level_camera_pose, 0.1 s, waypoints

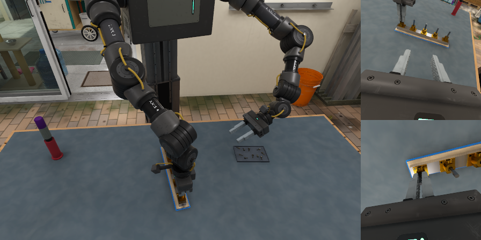R 12 711 452, 0 100 1, -24 -1 97, 7. L 237 627 659, -85 41 -34, -37 0 93, 46. Camera 777, 1 64 77, 100 -1 0
R503678363500600501476499597007 L559657415415541466463500593046

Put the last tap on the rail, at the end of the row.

R503678363500600500475500597000 L559657415415541467464500593046
